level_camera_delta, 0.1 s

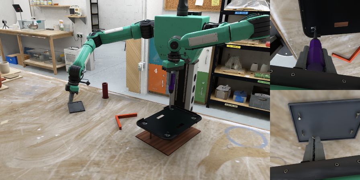R -419 619 1295, -23 97 -12, 47 0 -88, 2. L 199 407 1106, -2 100 4, -87 0 -49, 29. Base. Camera 650, 0 38 92, 100 -1 0

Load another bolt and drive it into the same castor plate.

R516482492503505493502 L500499500500500500471 B500500500
